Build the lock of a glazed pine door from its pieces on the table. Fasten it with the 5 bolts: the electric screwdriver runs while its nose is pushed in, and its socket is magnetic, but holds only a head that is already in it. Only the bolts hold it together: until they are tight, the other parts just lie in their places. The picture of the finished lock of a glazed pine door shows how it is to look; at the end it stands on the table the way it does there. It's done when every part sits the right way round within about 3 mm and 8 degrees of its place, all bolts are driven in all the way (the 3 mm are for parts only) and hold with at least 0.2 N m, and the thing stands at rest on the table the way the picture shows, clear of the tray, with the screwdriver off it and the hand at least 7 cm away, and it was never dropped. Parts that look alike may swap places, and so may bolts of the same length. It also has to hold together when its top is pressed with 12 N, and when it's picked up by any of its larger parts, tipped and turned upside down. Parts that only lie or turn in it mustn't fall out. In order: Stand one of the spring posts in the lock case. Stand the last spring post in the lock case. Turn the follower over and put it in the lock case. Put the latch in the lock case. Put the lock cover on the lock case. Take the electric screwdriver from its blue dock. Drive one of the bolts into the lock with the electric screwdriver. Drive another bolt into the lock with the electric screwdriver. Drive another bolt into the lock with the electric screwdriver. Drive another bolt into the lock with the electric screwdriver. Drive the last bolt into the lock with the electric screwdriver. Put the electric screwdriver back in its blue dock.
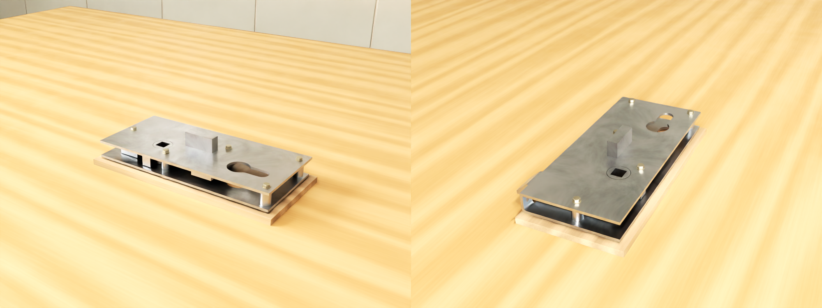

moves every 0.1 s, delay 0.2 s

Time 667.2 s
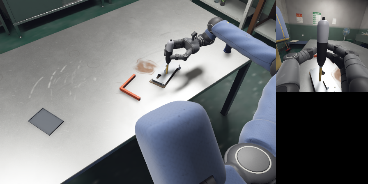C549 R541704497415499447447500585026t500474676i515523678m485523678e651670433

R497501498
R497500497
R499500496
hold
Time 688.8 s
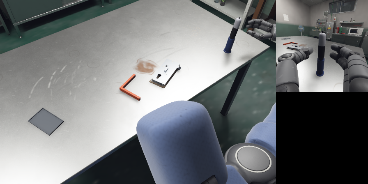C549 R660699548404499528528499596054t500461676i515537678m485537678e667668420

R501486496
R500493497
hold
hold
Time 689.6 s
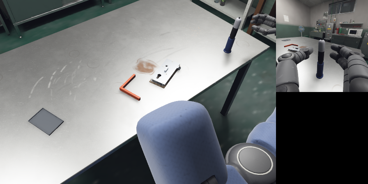C549 R663692548404499528528499596054t500461676i515537678m485537678e670664418

hold
hold
hold
hold
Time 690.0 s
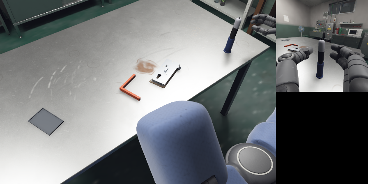C549 R663692548404499528528499596054t500461676i515537678m485537678e670664418

hold
hold
hold
hold
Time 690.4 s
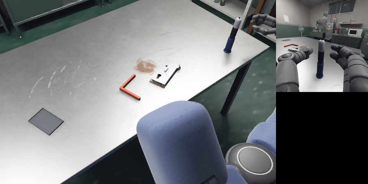C549 R663692548404499528528499596054t500461676i515537678m485537678e670664418

done
